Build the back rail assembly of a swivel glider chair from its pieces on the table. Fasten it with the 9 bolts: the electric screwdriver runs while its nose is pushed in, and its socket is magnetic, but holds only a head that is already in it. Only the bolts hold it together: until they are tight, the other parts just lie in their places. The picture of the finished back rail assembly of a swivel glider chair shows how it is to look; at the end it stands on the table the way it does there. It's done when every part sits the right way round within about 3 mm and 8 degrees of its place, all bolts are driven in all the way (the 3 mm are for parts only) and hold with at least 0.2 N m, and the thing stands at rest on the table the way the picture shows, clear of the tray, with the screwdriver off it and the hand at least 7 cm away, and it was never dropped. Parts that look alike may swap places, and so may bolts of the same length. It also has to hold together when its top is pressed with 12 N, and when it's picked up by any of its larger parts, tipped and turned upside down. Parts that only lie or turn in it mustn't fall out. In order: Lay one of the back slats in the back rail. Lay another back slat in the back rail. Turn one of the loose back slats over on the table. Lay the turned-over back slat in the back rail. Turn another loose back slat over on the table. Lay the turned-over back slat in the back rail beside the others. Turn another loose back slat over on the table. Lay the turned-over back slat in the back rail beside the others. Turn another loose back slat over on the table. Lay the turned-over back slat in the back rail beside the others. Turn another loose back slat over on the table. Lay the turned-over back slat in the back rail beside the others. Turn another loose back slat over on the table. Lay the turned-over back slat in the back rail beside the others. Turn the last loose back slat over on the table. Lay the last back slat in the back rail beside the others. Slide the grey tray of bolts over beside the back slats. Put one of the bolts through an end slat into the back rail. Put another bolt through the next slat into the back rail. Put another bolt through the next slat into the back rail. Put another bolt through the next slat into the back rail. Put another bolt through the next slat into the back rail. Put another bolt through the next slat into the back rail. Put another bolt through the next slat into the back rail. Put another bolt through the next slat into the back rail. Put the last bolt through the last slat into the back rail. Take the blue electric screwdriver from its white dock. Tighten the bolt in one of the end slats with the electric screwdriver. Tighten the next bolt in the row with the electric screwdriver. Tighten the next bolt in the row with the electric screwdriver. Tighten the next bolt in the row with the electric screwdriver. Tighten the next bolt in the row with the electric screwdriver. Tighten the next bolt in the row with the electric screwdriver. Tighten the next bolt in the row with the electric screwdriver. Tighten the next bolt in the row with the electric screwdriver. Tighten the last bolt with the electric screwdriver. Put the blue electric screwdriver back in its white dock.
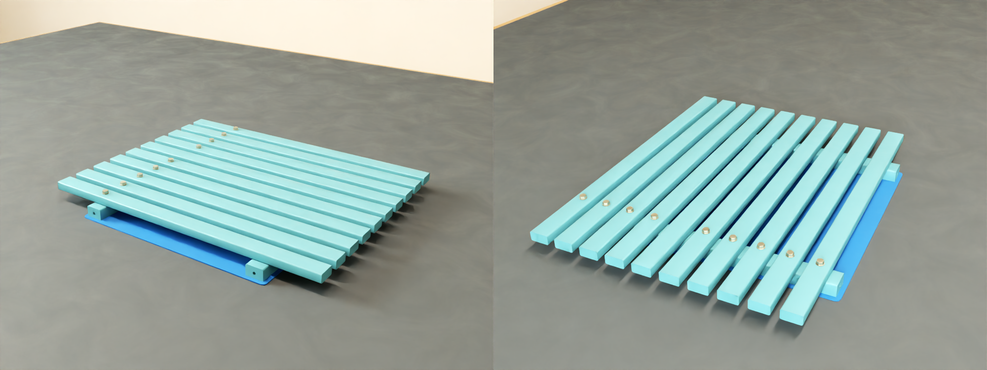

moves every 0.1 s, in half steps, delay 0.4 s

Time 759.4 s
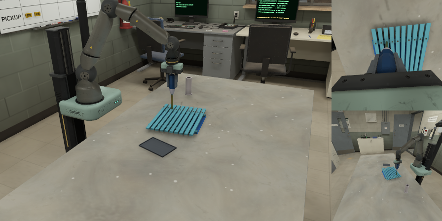C525 R508644631500600501594501467033e431542649

hold
hold
Re502500492
hold
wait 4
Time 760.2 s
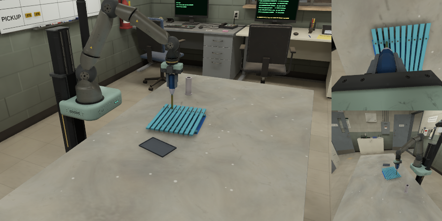C525 R508644631500600500594500467033e431542648

hold
hold
hold
hold
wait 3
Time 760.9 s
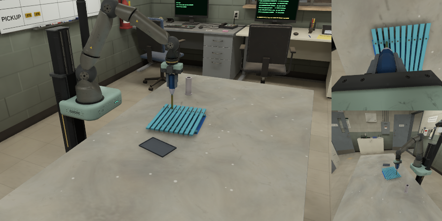C525 R508644631500600501594500467033e431542648

hold
hold
hold
hold
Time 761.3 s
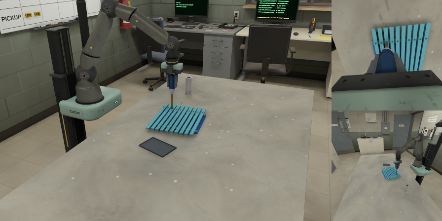C525 R508644631500600501594500467033e431542648

hold
hold
hold
hold
hold
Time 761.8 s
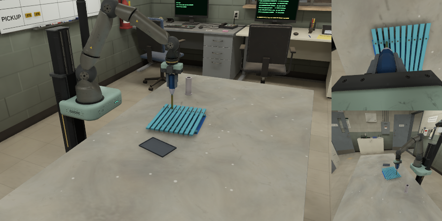C525 R508644631500600501594500467033e431542648

hold
hold
hold
hold
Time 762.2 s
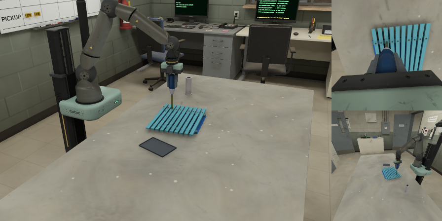C525 R508644631500600501594500467033e431542648

hold
hold
hold
hold
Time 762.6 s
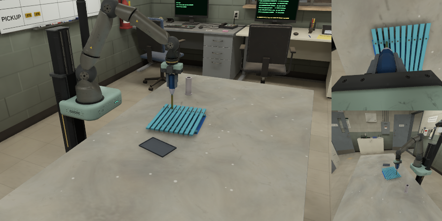C525 R508644631500600501594500467033e431542648

hold
hold
hold
hold
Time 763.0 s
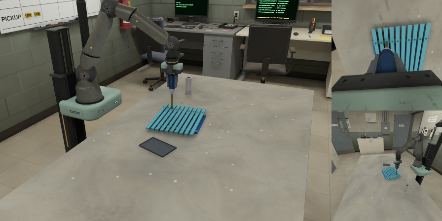C525 R508644631500600501594500467033e431542648

hold
hold
hold
hold
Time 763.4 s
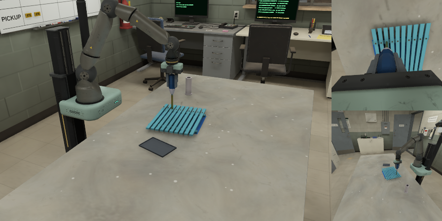C525 R508644631500600501594500467033e431542648

hold
hold
hold
hold
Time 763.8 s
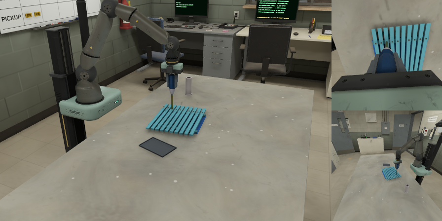C525 R508644631500600501594500467033e431542648

hold
hold
hold
hold
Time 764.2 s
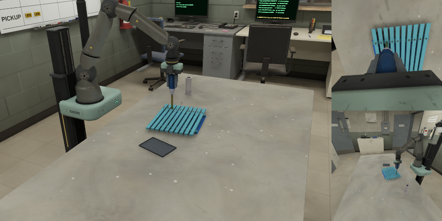C525 R508644631500600501594500467033e431542648

hold
R502506499
R502498499
R500488500
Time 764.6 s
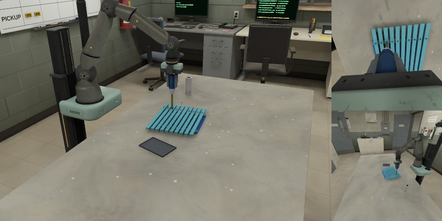C525 R508644631500600501594500467033e431542648

R500476500
R492470503
R477476508
R471492510
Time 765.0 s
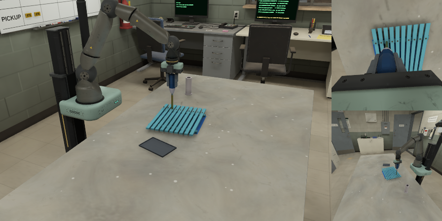C525 R509643631499600501594501467033e431542648

R477502508
R486506505
R494504502
hold
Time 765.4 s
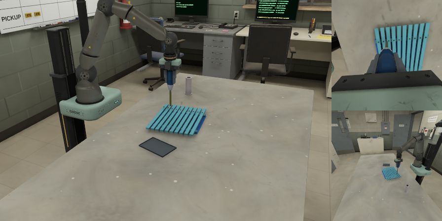C525 R505639632500600501594500466033e427540648

hold
hold
hold
hold
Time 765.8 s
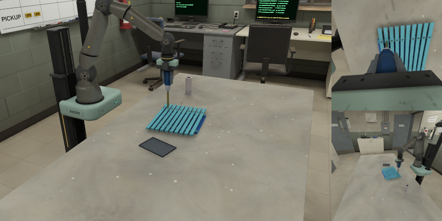C525 R503640633500600501594500467033e424539648

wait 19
R498500501
R498502501
R500504500
R502506499
R500506500
R498506501
R500510500
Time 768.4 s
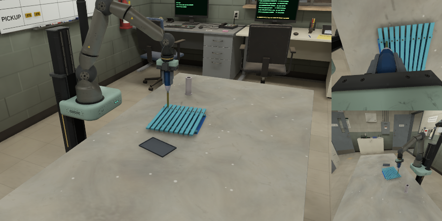C525 R503640633500600501594500467033e424539648

R500510500
hold
R501508502
R500504500
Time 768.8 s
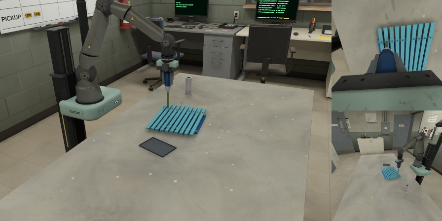C525 R503641633500600501594500466033e425539648

R498500501
R500500500
R500500500
hold
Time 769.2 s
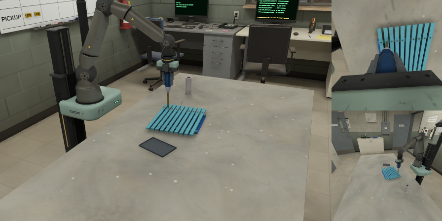C525 R503642633500600500594500467033e425539648

hold
hold
hold
hold
hold
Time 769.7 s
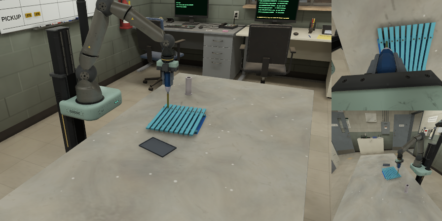C525 R503642633500600501594501467033e425539648

hold
hold
hold
hold
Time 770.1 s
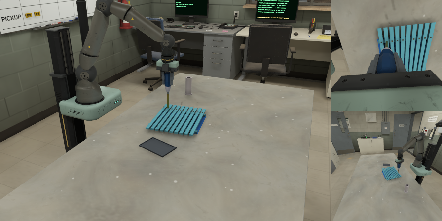C525 R503642633500600500594501467033e425539648

hold
R500504500
R500508500
hold
R500506500
R500508500
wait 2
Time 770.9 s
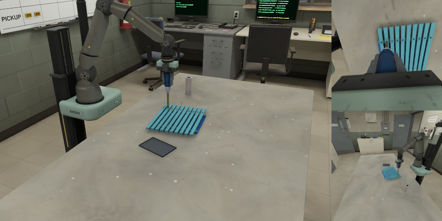C525 R503642633500600501594500466033e425539648

R500508500
hold
R500508500
R501508502
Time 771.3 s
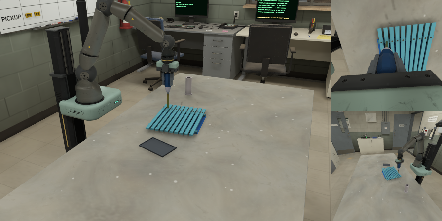C525 R503642633500600501594501466033e425539648

R501510502
hold
R500508500
hold
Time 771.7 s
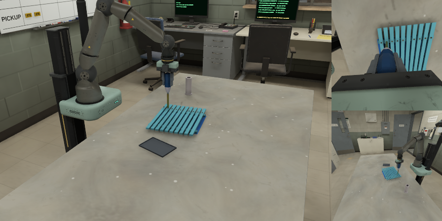C525 R503643633500600501594500467033e426539648

R500510500
hold
hold
R500512500
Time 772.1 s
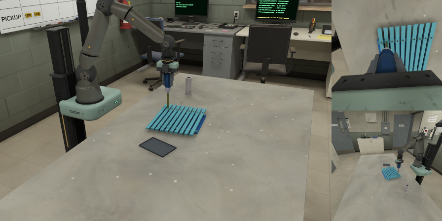C525 R503643633500600500594501467033e426540648

hold
R500510500
hold
hold
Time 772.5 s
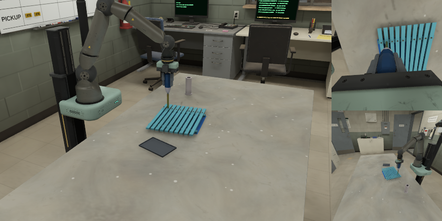C525 R503643633500600501594501467033e426540648

hold
hold
R501510502
hold
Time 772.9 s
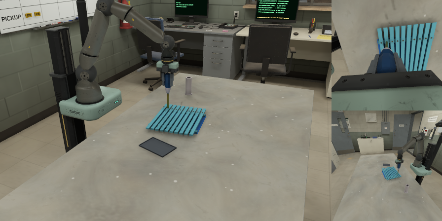C525 R503643633500600501594500467033e426540648

R500510500
R500510500
hold
hold
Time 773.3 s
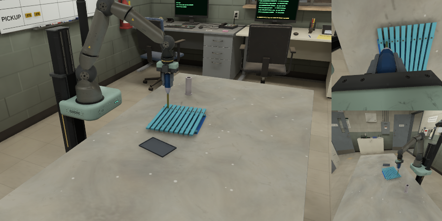C525 R503643633500600500594500466033e426540648

R500512500
hold
R500510500
hold
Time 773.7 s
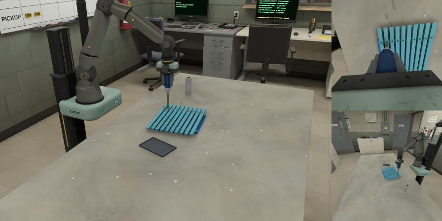C525 R503643633500600500594500466033e426540648

hold
R501510502
hold
R500512500
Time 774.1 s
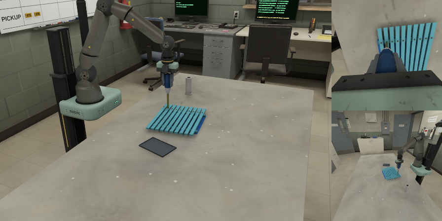C525 R503644633500600501594500467033e426540648

hold
R500510500
hold
hold
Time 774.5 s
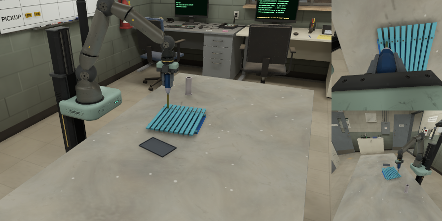C525 R503644633500600500594500467033e426540648

R501510502
hold
hold
R500510500
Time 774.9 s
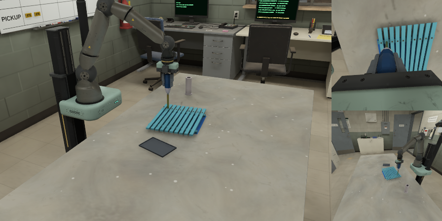C525 R503644633500600501594500466033e426540648

hold
hold
R500510500
R500512500
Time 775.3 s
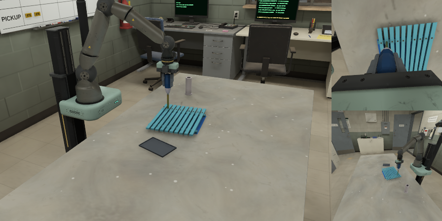C525 R503644633500600500594500467033e426540648

hold
hold
R501510502
hold
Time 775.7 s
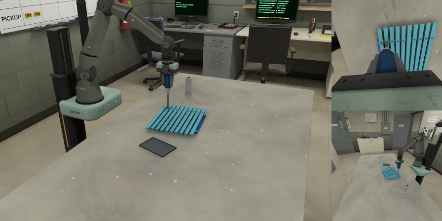C525 R503644633500600500594500467033e426540648

hold
hold
hold
hold
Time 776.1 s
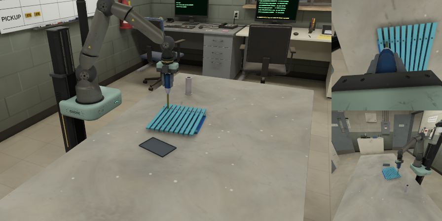C525 R503644633500600501594500467033e426540648

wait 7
R500502500
R500492500
R501480502
R498472501
R486470505
R472482509
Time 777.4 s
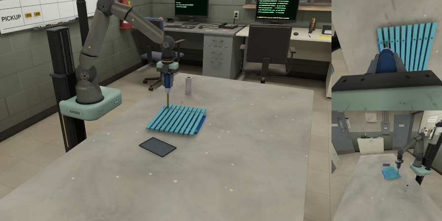C525 R503643633500600500594500467033e426540648

R472498509
R481506508
R492506503
hold
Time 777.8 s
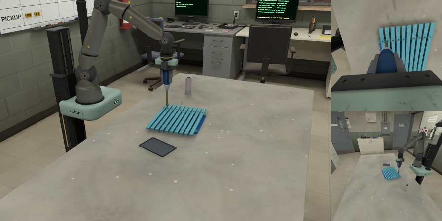C525 R500639634500600501594500467033e423538648

R500498500
hold
hold
hold
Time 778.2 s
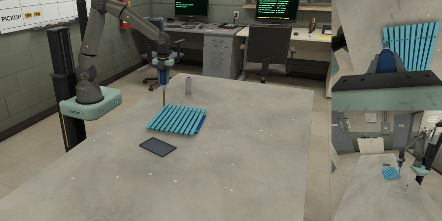C525 R497640635500600501594500467033e419537649

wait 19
R498500501
R498504501
R500506500
R500508500
R500506500
R500506500
R500506500
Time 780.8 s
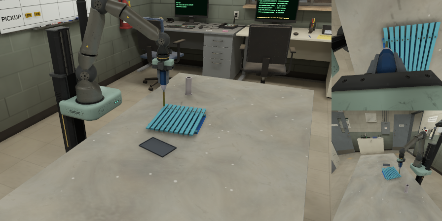C525 R497640635500600501594500466033e419537649

R500508500
R500508500
hold
R500502500
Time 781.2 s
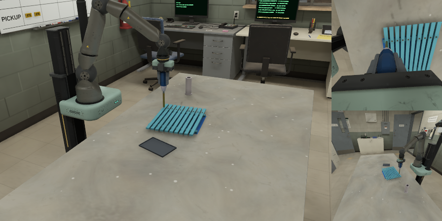C525 R497642635500600500594501466033e420537649

R498498501
R498498501
hold
hold
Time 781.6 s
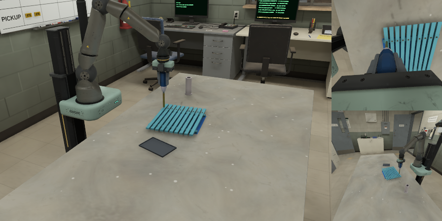C525 R497642635500600501594501467033e420537649

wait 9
R500502500
R500506500
hold
R500506500
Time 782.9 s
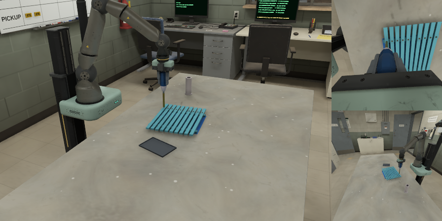C525 R497642635500600500594500466033e420537649

R500506500
R500508500
hold
R500508500
hold
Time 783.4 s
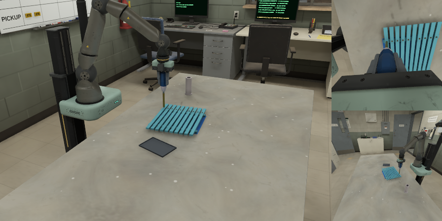C525 R497642635500600500594500467033e420537649

hold
hold
R500508500
hold
